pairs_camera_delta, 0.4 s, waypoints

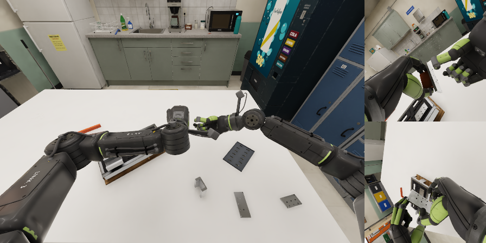R 42 6 564, -100 -1 1, 1 30 95, 28, tips 16 17 106, 16 77 108, 6 44 74, -10 40 66, -21 39 60. L 2 4 565, 1 31 95, -1 95 -31, 41, tips 15 -18 124, 24 -74 125, 6 -75 125, -10 -43 56, -22 -42 51. Base. Head 1 42. Camera 583, 0 -74 -67

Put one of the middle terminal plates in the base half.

R: position x=-12 y=+0 z=+0 rotation rx=-0.9 ry=-2.6 rz=+0.9 grip=+1 thumb thumb_x=+0 thumb_y=+0 thumb_z=+0 index index_x=+0 index_y=+0 index_z=+0 middle middle_x=+0 middle_y=+0 middle_z=+0 ring ring_x=+0 ring_y=+0 ring_z=+0 little little_x=+0 little_y=+0 little_z=+0 | L: position x=+0 y=-1 z=-1 rotation rx=+0.0 ry=+0.1 rz=-0.1 grip=-15 thumb thumb_x=+3 thumb_y=-31 thumb_z=-9 index index_x=-2 index_y=+15 index_z=-3 middle middle_x=+0 middle_y=+15 middle_z=-5 ring ring_x=+0 ring_y=+0 ring_z=+0 little little_x=+1 little_y=+0 little_z=+1 | base forward=+0 left=+0 turn_left=+0.0
